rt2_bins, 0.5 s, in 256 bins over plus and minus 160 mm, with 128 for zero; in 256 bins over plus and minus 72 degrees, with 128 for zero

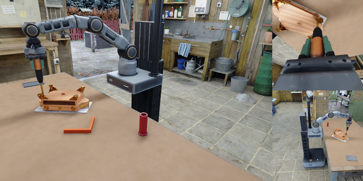R 649 -75 277, 0 -1 -100, 98 -22 0, 34. Base. Camera 949 977 549, -66 -65 -39, -71 70 3

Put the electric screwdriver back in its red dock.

0 128 128 132 128 128 128 201 128 128 128
